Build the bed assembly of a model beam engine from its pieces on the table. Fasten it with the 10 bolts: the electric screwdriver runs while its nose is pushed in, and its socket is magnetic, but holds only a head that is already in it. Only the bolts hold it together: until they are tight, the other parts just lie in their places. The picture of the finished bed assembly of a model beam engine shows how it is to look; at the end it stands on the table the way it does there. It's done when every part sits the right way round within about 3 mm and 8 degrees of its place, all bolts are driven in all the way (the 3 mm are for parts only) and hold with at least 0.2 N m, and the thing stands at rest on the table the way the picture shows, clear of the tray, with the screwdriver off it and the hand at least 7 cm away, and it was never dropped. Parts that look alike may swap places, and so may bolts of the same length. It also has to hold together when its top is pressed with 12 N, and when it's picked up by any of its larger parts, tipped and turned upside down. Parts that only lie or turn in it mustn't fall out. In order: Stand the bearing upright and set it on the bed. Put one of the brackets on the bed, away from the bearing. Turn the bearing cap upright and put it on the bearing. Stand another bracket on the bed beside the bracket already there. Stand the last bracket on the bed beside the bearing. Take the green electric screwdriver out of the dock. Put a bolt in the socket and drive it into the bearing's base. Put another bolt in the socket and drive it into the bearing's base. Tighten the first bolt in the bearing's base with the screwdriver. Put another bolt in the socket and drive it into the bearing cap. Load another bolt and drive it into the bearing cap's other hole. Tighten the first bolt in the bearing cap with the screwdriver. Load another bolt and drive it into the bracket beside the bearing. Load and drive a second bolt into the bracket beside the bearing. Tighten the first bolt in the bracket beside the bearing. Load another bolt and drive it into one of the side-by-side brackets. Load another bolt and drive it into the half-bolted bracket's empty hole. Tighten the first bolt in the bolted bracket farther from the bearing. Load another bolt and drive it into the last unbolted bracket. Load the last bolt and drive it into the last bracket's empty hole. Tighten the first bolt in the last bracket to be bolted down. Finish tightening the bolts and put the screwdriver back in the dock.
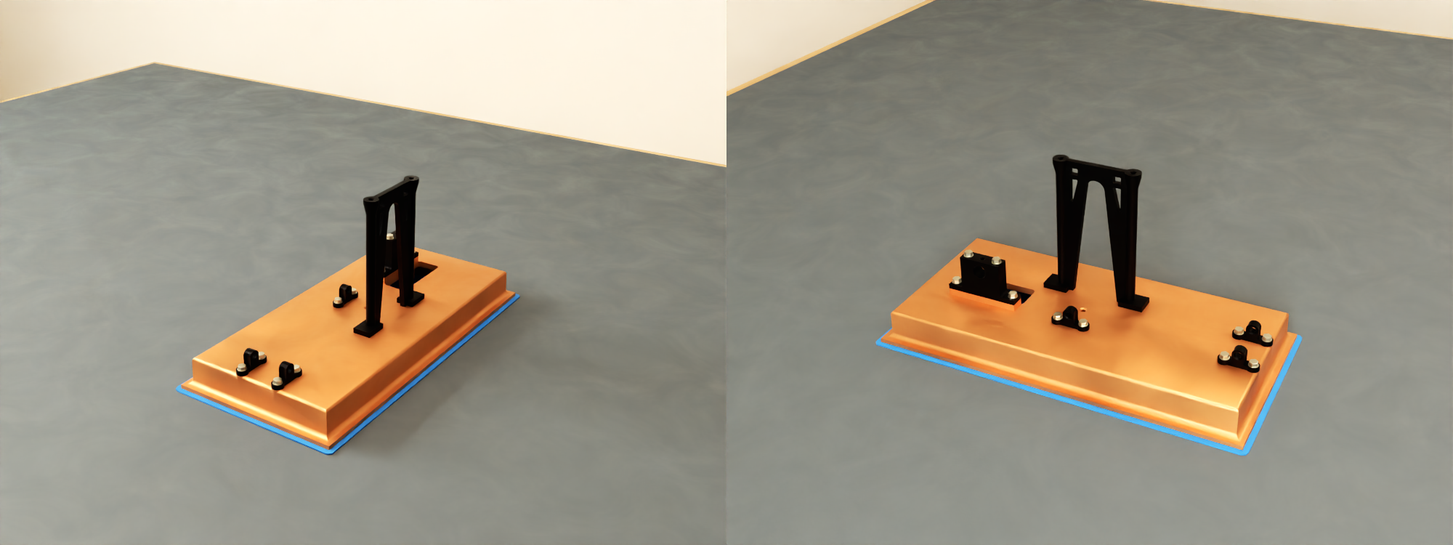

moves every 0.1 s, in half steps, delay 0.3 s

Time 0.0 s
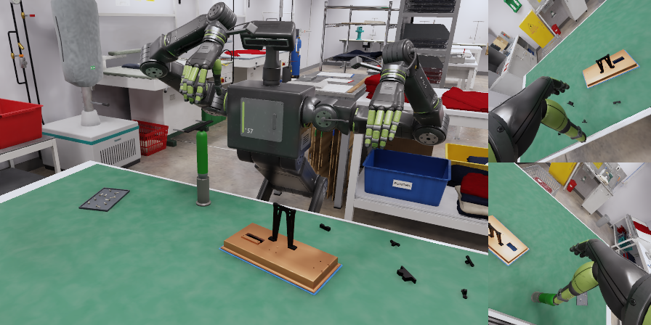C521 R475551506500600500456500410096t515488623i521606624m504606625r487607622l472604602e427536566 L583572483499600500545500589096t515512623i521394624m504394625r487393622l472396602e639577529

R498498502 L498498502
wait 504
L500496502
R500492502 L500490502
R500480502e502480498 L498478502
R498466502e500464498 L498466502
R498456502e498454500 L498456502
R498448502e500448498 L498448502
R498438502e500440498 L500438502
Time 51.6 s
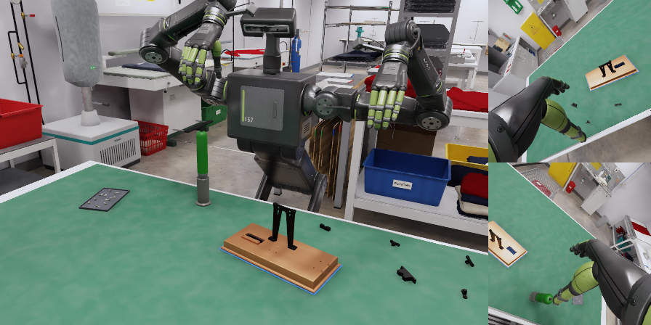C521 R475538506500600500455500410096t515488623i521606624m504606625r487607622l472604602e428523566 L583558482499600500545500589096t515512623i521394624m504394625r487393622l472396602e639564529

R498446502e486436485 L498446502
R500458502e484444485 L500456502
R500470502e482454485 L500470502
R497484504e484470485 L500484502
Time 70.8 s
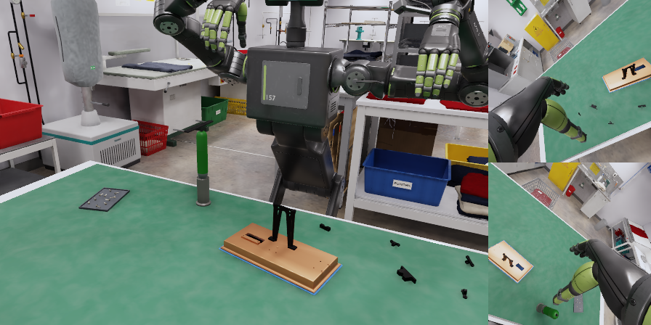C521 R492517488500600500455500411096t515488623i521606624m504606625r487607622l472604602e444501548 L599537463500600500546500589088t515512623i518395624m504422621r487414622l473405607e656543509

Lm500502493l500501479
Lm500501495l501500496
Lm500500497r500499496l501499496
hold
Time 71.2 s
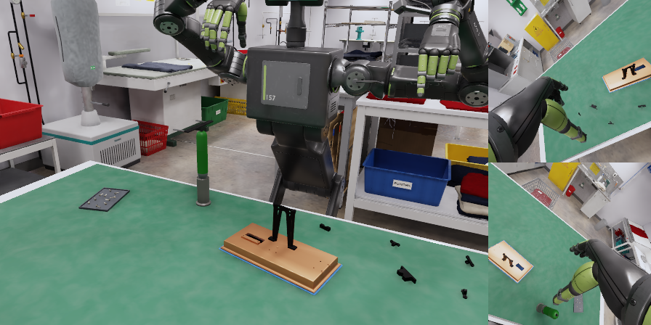C521 R492517488500600500455500411096t515488623i521606624m504606625r487607622l472604602e444501548 L599537463500600500546500589072t515512623i516395624m506456579r490461572l478462567e656543509

Lr500500498l500500499
Lr500500499l500500499
hold
Ll500499500
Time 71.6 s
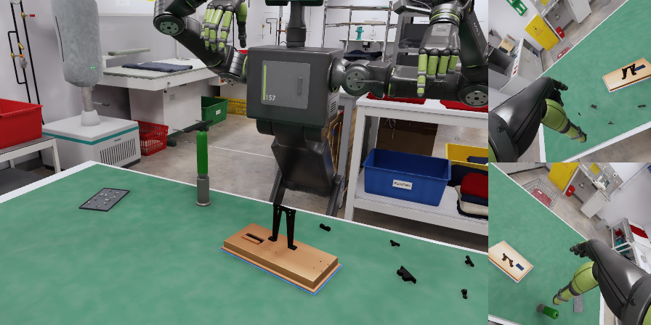C521 R492517488500600500455500411096t515488623i521606624m504606625r487607622l472604602e444501548 L599537463500600500546500589072t515512623i516395624m506456575r490460566l479461559e656543509

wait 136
R499500504501500496500 L502502500502498502500t500490501i499510501
R503504505502502488500e494496509 L508508491502494509500t500488501i499511501
R508508503502502478500e487494518 L513518482505488517500t500487501i500513501
R509510504503502470500e480502519 L520528477508484524500t500488500i500513500
R509514506505504464500 L525532474507480528500t500487500i500513500
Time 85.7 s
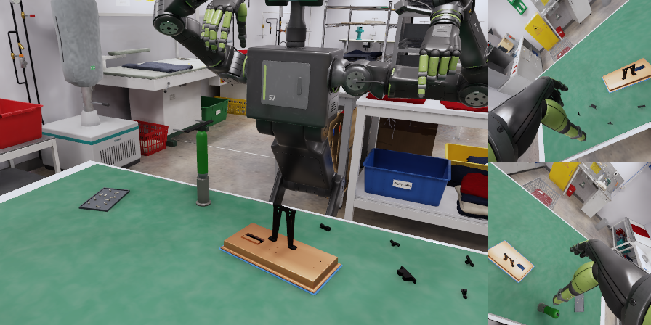C521 R492518488502600501455502411096t515488623i521606624m504606625r487607622l472604602e444502548 L599538463498600501545500589064t515507624i515400625m506456575r490460566l479461560e656543509

R509516506505504464500e473524505 L527532472509480530500t500487500i500512500
R511514504505504464500 L525532472509480528500t500488500i500511500
R509514506506504465500 L524534470509478528500t500491500i500505500
R509512508506504465500 L523538472509478528500t500498500i500505500
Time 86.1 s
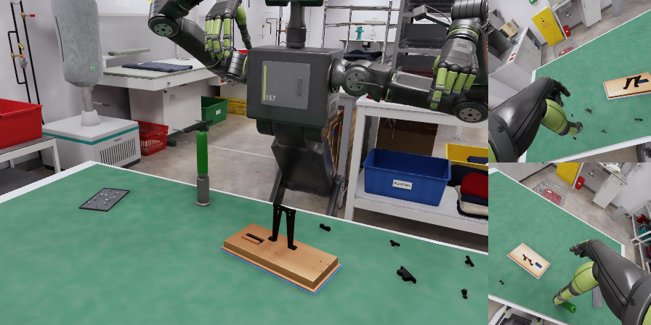C521 R495521489525597503454515412096t515488623i521606624m504606625r487607622l472604602e440503552 L604544457478597506532502595040t515491624i515417625m506456575r490460566l479461560e656554510

R509510508506504465500 L521540471509480528500t500498500i500502500
R507510507506506465500 L519544473509480528500t500500499i500503500
R507508505508506465500 L513550472511482528500t501492499i501509499m500500498r500500498l500500498
R505506507510506465500e482544499 L505556470513482529500t501486498i502515497m500500497r500500497l500500497
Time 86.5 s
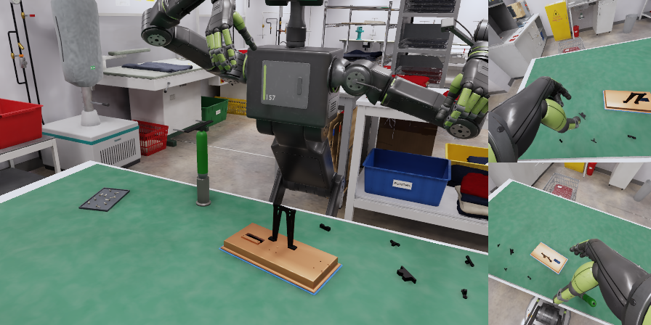C521 R499524490554584506458533415096t515488623i521606624m504606625r487607622l472604602e432512553 L609554449453588508515499599027t515483624i515425625m506456575r490460566l479461560e653570513

R505504507510508465500 L499560469513482527500m500500497l501500497
R505504507510508465500 L493566470515482527500t499504501i499493501m500500501r500500501l500500501
R504500509510508467500 L487570471517484528500
R504500509512508468500 L477572471517486528500e479536513
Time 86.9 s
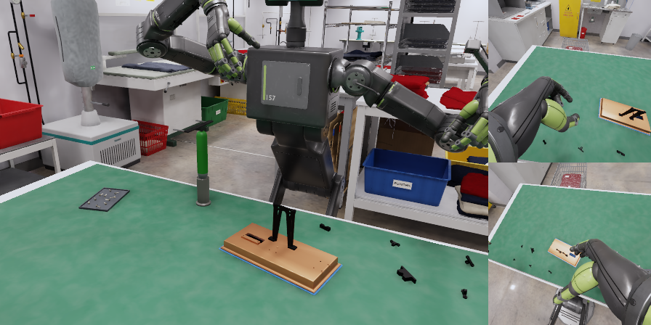C521 R501525490572569508464547419096t515488623i521606624m504606625r487607622l472604602e429519553 L610564443436577509504492600012t516473623i517436624m506456572r490460564l479461558e651578516

R504498509514508468500 L465574471518486526500m500500501
R501500506514508468500 L448572472518488524500
R499500506514510468500 L432566471518492522500t500501500
R499498506514510468500 L422554471515498517500
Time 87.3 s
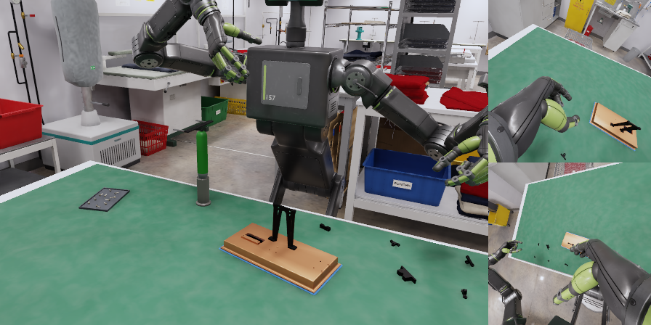C521 R503524491589545508474564427096t515488623i521606624m504606625r487607622l472604602e424528555 L604582435419558510495476597023t515480624i515426625m506456574r490460566l479461559e645589518

R497496508514508468500 L415544474512502512500
R497496508514508468500 L411532478511504508500
R495496505516510468500 L404518482509506506500
R495494505516510468500 L399504484506506501500
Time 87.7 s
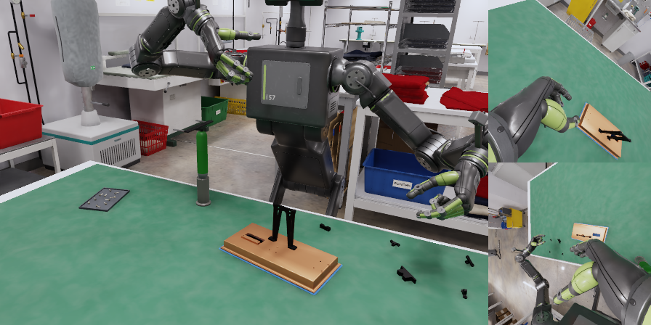C521 R504524492597524505485575435096t515488623i521606624m504606625r487607622l472604602e422534557 L589594429412546514496464593024t515480624i515426625m506456574r490460566l478461559e640593516

R491494504516510470500 L399494488502508498500
R489494504518508471500 L400484490499512496500
R489492504518508471500 L400480492498512491500
R489492502518510471500 L399476494498512489500
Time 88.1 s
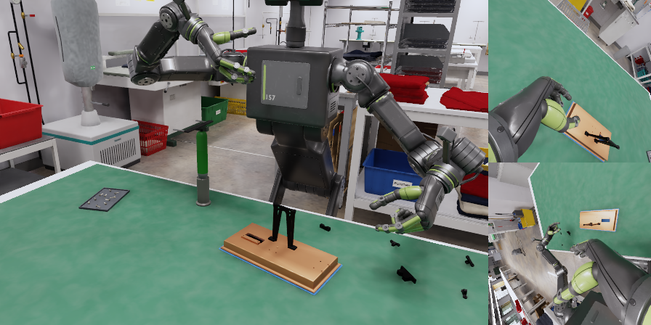C521 R503522492600499499500584445096t515488623i521606624m504606625r487607622l472604602e419541561 L568597425412542522502458591024t515480624i515426625m506456574r490460566l478461559e631596507

R489492502520510469500 L400472502496512487500
R487494504520508469500 L401468506493512482500
R485494503518508471500 L399464510490512476500
R485496503518510471500 L406464513489510472500
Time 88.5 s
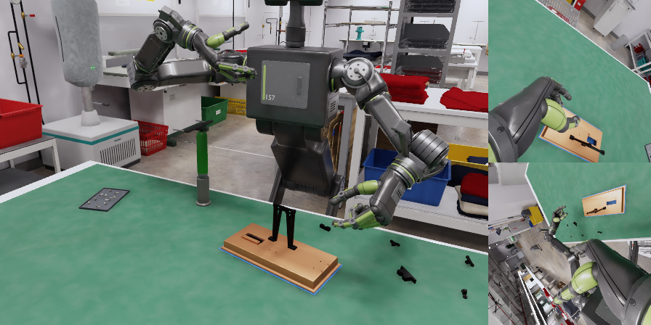C521 R501520492597477490516589457096t515488623i521606624m504606625r487607622l472604602e417547564 L545594423417548530509458590024t515480624i515426625m506456574r490460566l478461559e620594496

R484498501520508471500 L424474517489508470500
R484498501520508471500 L446484517490506466500
R484498501520508471500 L467498516490504466500
R482500501520508471500 L483508515490502466500
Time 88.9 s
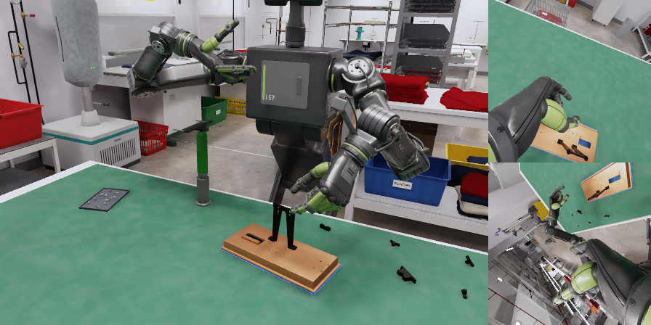C521 R497518491587456477537588470096t515488623i521606624m504606625r487607622l472604602e416554569 L523587426433567532509464593024t515480624i515426625m506456574r490460566l479461559e603586482

R480500498519508473500 L498514512490500464500
R480498496521508473500 L508520510492500464500
R480500496521508471500 L519524509492500464500
R480502498521508471500e496512524 L529528507492500464500
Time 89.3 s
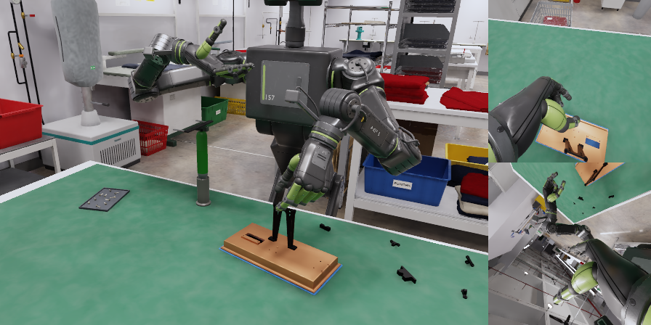C521 R492518490574443464554582480096t515488623i521606624m504606625r487607622l472604602e415559574 L519590429455585527501470595024t515480624i515426625m506456574r490460566l479461559e596580478

R480502498520508471500 L538532503492498464500
R478502496520508471500 L542532502494498464500
R478504496521508473500 L546532502494498464500
R476506498521508473500 L552534503495498462500
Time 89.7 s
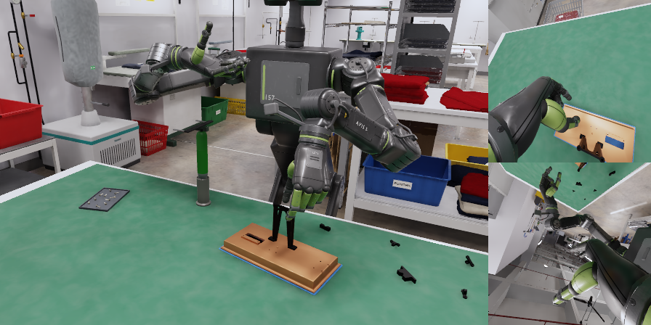C521 R486518489557435450570570488096t515488623i521606624m504606625r487607622l472604602e414562579 L526597430480595522493477597024t515480624i515426625m506456574r490460566l479461559e596578477

R476506498521508471500 L560536507497500463500
R476506500520508471500 L565536510497500463500
R474508499520508471500 L570536509497498463500
R474510497521508471500 L574536507499498463500
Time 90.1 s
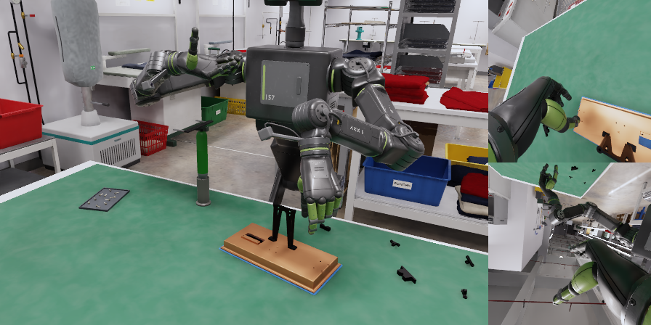C521 R480520487539434436583555494096t515488623i521606624m504606625r487607622l472604602e414565584 L538605430507598518486483598024t515480624i515426625m506456574r490460566l479461559e598577477

R474512497521508473500 L578536506501500464500
R474514497519508473500 L582536507501500464500
R476514498520508471500 L584534509501498464500
R474514497521508471500 L584534509501498464500
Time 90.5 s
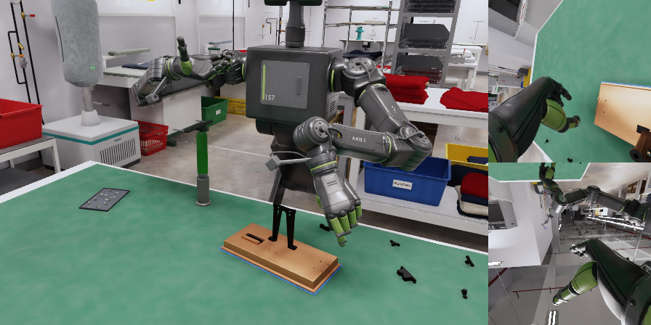C521 R473522486520438424593536496096t515488623i521606624m504606625r487607622l472604602e413567590 L556614431534593516482490598024t515480624i515426625m506456574r490460566l479461559e604578478

R474516497521508471500 L584534509501500464500
R474518497520508471500 L584538509501500464500
R474518499519508473500 L578542508500500467500e523502510
R474520499519508473500 L558544505500500476500
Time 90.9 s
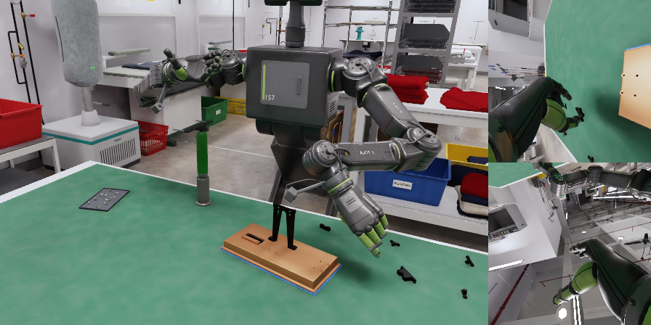C521 R467526484505447415598518494096t515488623i521606624m504606625r487607622l472604602e414568593 L573620432555582517479495598024t515480624i515426625m506456574r490460566l479461559e610578480

R473522501520508471500 L530540501501498486500
R473522503520510471500 L506530499499500496500
R473522503520510471500
R475524504520510471500 L500500502
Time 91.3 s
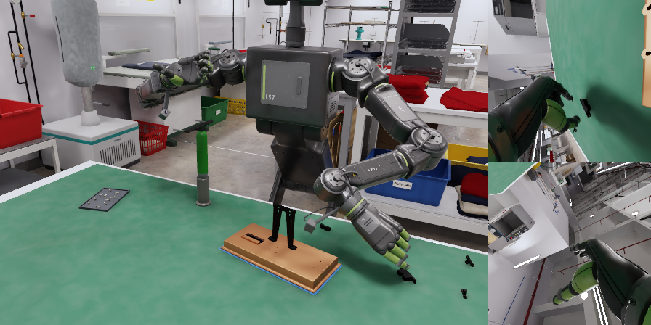C521 R460532483488463408599495489096t515488623i521606624m504606625r487607622l472604602e414570598 L589630433572567517477499597024t515480624i515426625m506456574r490460566l479461559e615580483

R477526506519510473500
R477526506519510473500
R477528506520510471500
R477532506520510471500
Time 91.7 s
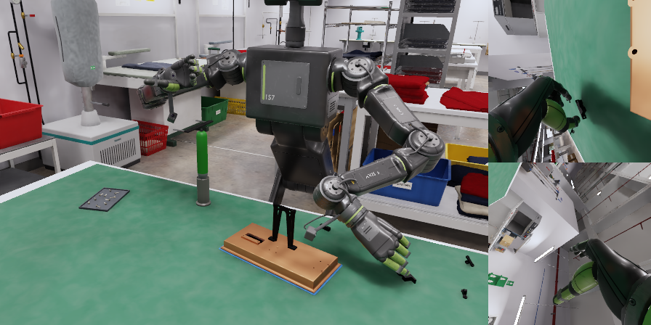C521 R453539484474482405595475479096t515488623i521606624m504606625r487607622l472604602e415571602 L588632433572567517478500598024t515480624i515426625m506456574r490460566l479461559e614581483

R475532506520510471500
R477530506520512471500
R476532508519512473500e502506513
R475532512519512473500
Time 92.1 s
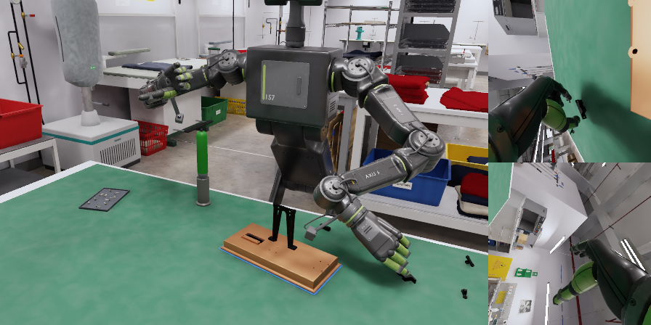C521 R447547485465503406585459467096t515488623i521606624m504606625r487607622l472604602e415572606 L588632433572567517478500598024t515480624i515426625m506456574r490460566l479461559e614581483

R477534512519512473500
R479532514519514473500
R481536515519514473500
R481536517519514473500
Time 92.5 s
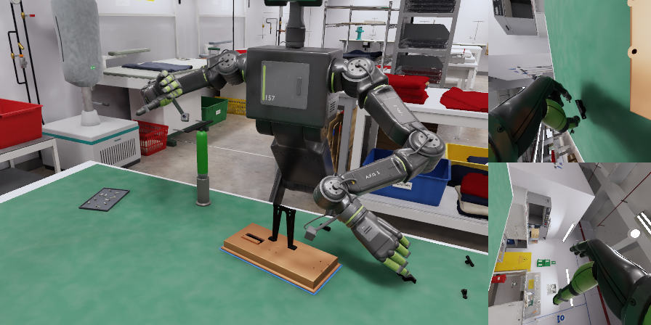C521 R442555487460525412571448453096t515488623i521606624m504606625r487607622l472604602e416572609 L588632433572567516478500598024t515480624i515426625m506456574r490460566l479461559e614581483

R480536519519514473500
R482536519519516473500
R484534519519516473500
R484536521519516475500
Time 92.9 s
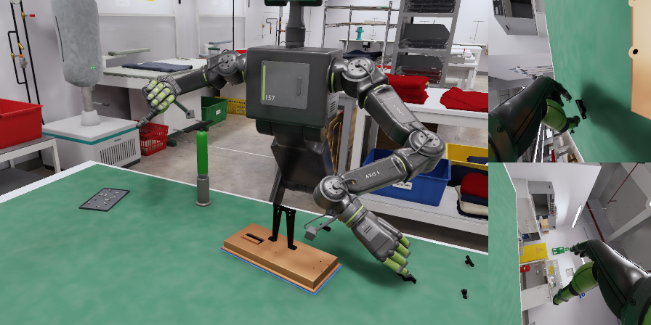C521 R438563490459544420556443440096t515488623i521606624m504606625r487607622l472604602e416572611 L588632433572567517478500598024t515480624i515426625m506456574r490460566l479461559e614581483

R484538523519516475500
R484538523519516475500
R485536524519518475500
R488526520516516481500
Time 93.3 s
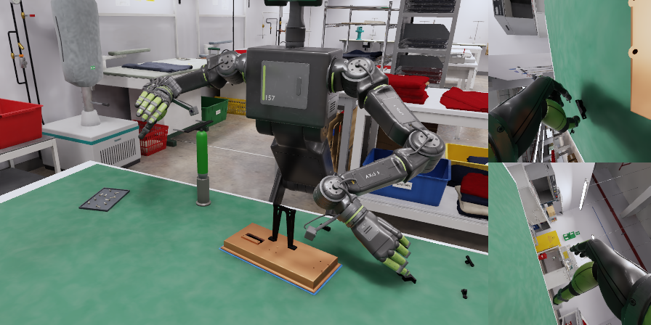C521 R433574496461565435533443424096t515488623i521606624m504606625r487607622l472604602e416570615 L588632433572567517478500598024t515480624i515426625m506456574r490460566l479461559e614581483

R494512511508508489500
hold
R502498502
hold
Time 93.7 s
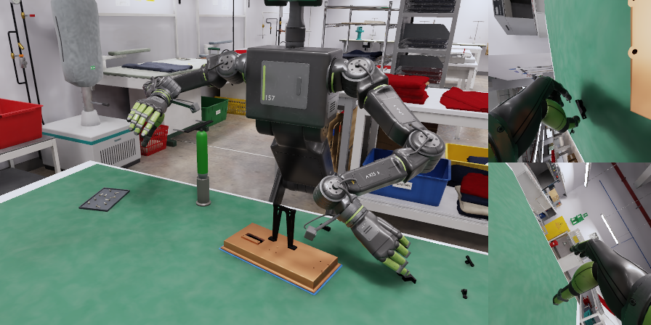C521 R431580500465576445517448416096t515488623i521606624m504606625r487607622l472604602e416570616 L588632433572567517478500598024t515480624i515426625m506456574r490460566l479461559e614581483

R501504506503502496500
R497518518510510488500
R493530527518516481500
R490534531520520477500
R490536533518520477500
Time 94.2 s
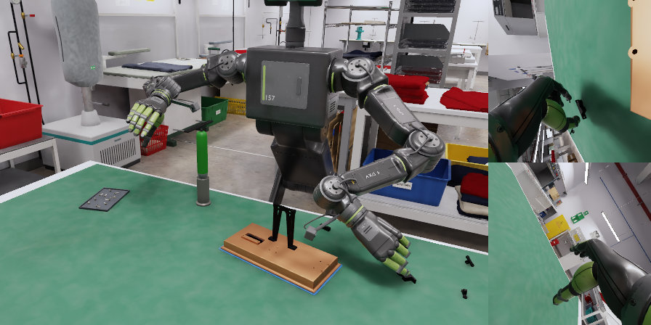C521 R431581500466578447515449416096t515488623i521606624m504606625r487607622l472604602e416569616 L588632433572567517478500598024t515480624i515426625m506456574r490460566l479461559e614581483

R492534535520520479500
R493534537520522479500
R495534536520522479500
R495536538522522480500
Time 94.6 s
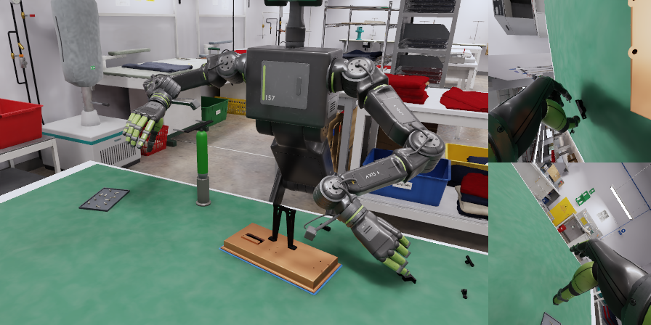C521 R429589507474589462495460409096t515488623i521606624m504606625r487607622l472604602e416568618 L588632433572567517478500598024t515480624i515426625m506456574r490460566l479461559e614581483

R495536538522522480500
R495534538520522481500
R495532536519520483500
R497528530517518485500
